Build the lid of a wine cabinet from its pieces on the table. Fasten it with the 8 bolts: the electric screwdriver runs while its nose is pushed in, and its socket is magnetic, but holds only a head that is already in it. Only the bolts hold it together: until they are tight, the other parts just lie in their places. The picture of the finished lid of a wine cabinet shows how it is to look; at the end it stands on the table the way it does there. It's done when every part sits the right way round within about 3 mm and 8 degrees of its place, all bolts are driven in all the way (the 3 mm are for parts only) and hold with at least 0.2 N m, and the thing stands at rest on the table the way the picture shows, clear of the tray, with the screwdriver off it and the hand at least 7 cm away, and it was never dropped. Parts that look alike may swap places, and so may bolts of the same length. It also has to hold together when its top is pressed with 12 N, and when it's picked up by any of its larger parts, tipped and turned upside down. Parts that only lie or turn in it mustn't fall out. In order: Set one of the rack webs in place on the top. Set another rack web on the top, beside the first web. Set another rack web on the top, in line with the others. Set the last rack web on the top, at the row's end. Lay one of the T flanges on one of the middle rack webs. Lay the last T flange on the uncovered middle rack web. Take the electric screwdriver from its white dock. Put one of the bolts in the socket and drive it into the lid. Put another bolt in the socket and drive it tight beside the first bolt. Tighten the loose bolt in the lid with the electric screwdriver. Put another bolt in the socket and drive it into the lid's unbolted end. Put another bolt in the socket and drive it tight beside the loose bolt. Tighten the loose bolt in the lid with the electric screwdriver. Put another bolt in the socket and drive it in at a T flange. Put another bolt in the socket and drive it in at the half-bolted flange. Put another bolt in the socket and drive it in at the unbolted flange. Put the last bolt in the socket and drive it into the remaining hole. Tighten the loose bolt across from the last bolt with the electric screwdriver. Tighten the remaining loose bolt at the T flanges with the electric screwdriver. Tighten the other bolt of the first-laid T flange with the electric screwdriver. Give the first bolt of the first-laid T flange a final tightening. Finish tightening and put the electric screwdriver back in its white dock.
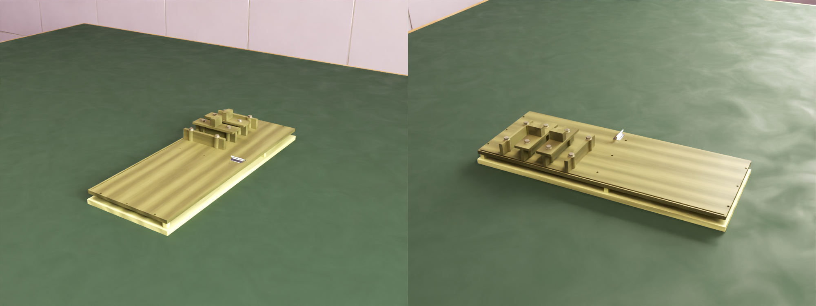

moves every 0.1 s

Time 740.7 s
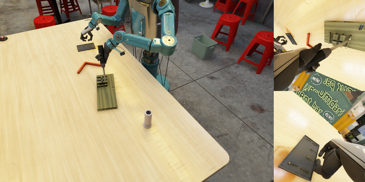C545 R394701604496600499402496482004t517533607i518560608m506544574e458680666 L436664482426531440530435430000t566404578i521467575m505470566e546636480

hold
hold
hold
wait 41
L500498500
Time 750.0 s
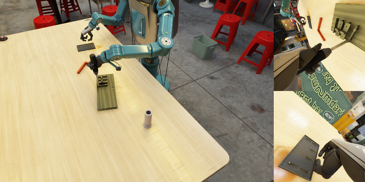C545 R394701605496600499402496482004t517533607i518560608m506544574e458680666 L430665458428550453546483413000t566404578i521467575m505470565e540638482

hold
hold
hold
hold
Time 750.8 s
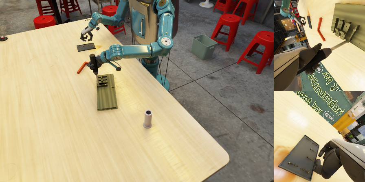C545 R394701604496600499402496482004t517533607i518560608m506544574e458680666 L430666458428550453546483413000t566404578i521467575m505470565e540638482

hold
hold
hold
hold
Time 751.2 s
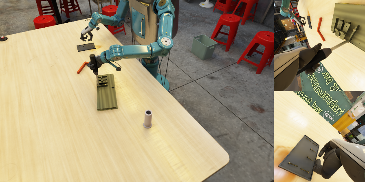C545 R394701605496600499402496482004t517533607i518560608m506544574e458680666 L430666458428550453546483413000t566404578i521467575m505470565e540638482

L501505500
hold
hold
hold
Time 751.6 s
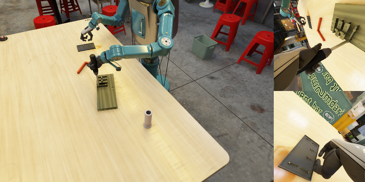C545 R394701605496600499402496482004t517533607i518560608m506544574e458680666 L430666458428550453546483413000t566404578i521467575m505470565e540638482

L500505500
hold
hold
hold
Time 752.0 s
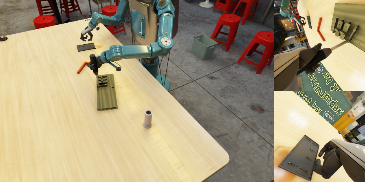C545 R394701604496600499402496482004t517533607i518560608m506544574e458680666 L430666458428550453546483413000t566404578i521467575m505470565e540638482

hold
L500505500
hold
hold
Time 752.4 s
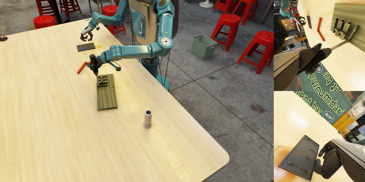C545 R394701604496600499402496482004t517533607i518560608m506544574e458680666 L430666458428550453546483413000t566404578i521467575m505470565e540638482

L500505500
hold
hold
L501505500
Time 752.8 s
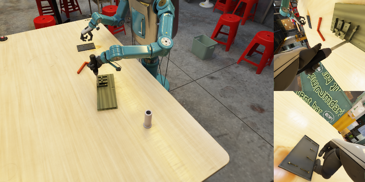C545 R394701604496600499402496482004t517533607i518560608m506544574e458680666 L430666458428550452546483413000t566404578i522468574m505471565e540638482

L501505500i500499492
hold
hold
hold
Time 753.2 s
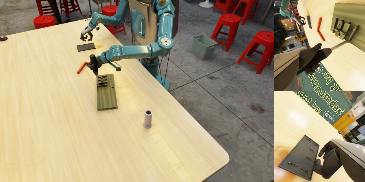C545 R394701605496600499402496482004t517533607i518560608m506544574e458680666 L430666458428550453546484413000t566404578i521468574m505471565e540638482

hold
hold
hold
hold
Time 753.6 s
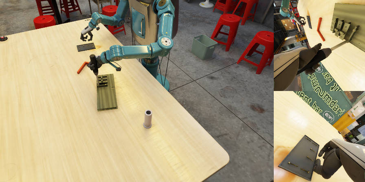C545 R394701605496600499402496482004t517533607i518560608m506544574e458680666 L430666458428550453546484413000t566404578i521468574m505471565e540638482

hold
hold
hold
hold
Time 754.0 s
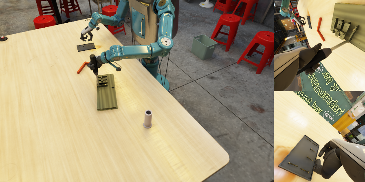C545 R394701605496600499402496482004t517533607i518560608m506544574e458680666 L430666458427550453546484413000t566404578i521468574m505471565e540638482

hold
hold
hold
hold
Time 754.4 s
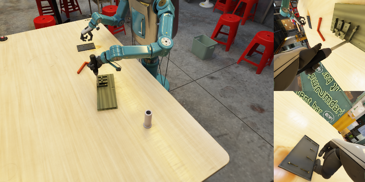C545 R394701605496600499402496482004t517533607i518560608m506544574e458680666 L430666458427550453546484413000t566404578i521468574m505471565e540638482

hold
hold
hold
hold
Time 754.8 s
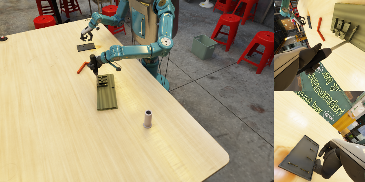C545 R394701605496600499402496482004t517533607i518560608m506544574e458680666 L430666458427550453546484413000t566404578i521468574m505471565e540638482

hold
hold
hold
hold
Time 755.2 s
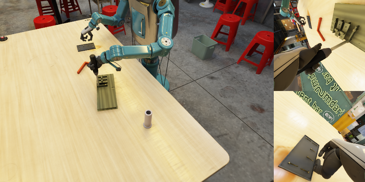C545 R394701605496600499402496482004t517533607i518560608m506544574e458680666 L430666458427550453546484413000t566404578i521468574m505471565e540638482

hold
hold
hold
hold
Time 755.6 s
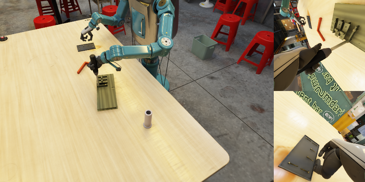C545 R394701605496600499402496482004t517533607i518560608m506544574e458680666 L430666458427550453546484413000t566404578i521468574m505471565e540638482

hold
hold
hold
hold
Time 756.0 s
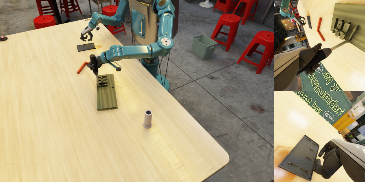C545 R394701605496600499402496482004t517533607i518560608m506544574e458680666 L430666458427550453546484413000t566404578i521468574m505471565e540638482

hold
hold
hold
hold
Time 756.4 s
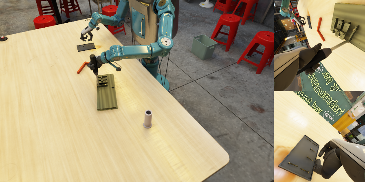C545 R394701605496600499402496482004t517533607i518560608m506544574e458680666 L430666458427550453546484413000t566404578i521468574m505471565e540638482

hold
hold
hold
hold
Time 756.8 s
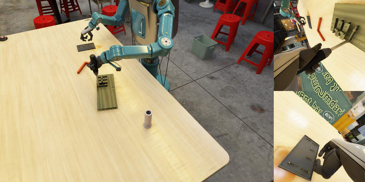C545 R394701605496600499402496482004t517533607i518560608m506544574e458680666 L430666458427550453546484413000t566404578i521468574m505471565e540638482

hold
hold
R500502498500501500500 L500504500
R502506493 L500501501
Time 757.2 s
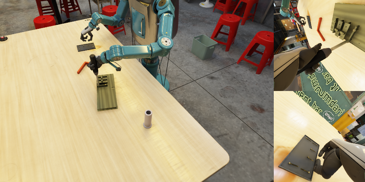C545 R394701604496600499402496483004t517533607i518560608m506544574e459680666 L430666458428550453546484413000t566404578i521468574m505471565e540638482

R503511489500502500500 L500499501
R503515490500502499500 L500499500
R502516493500502499500 L499499504497500499500
R501513497 L496500512491500497500
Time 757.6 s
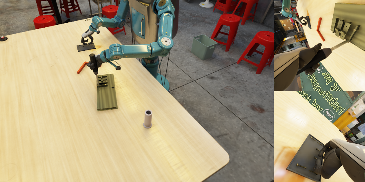C545 R395707600497600499401497485004t517533607i518560608m506544574e460681663 L429665459428549451545480413000t566404578i521468574m505471565e540638482

R501509498 L494501520486500495500
R500505500 L493502523483500493500
R500502500 L492503523483500493500
L493504522484500494500
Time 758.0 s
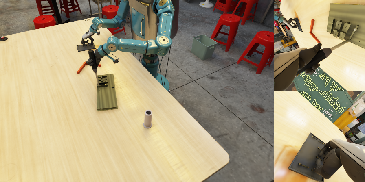C545 R395709600497600499401497485004t517533607i518560608m506544574e461682663 L426666468432542440543456421000t566404578i521468574m505471565e538636481

L494505521485500494500e488500501
L494505520485500494500
L494504518487500495500
L495501514491500496500
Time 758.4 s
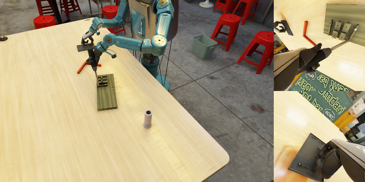C545 R395709600497600499401497485004t517533607i518560608m506544574e461682663 L424668475434534432539438432000t566404578i521468574m505471565e533637482

L497498509495500497500
R500500500 L498495506
L499493504
L499490504
